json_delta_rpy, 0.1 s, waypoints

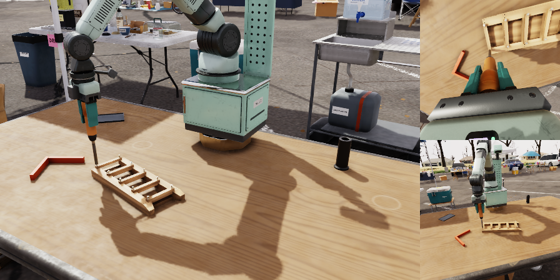R 455 -217 188, -1 1 -100, 27 96 1, 34. Camera 1232 675 616, -78 -47 -40, -52 86 0

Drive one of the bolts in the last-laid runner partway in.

{"arm": {"position": {"x": -0.1, "y": 0.1, "z": -3.2}, "rotation": {"roll": -0.2, "pitch": -0.2, "yaw": 0.6}, "grip": 0.00}}
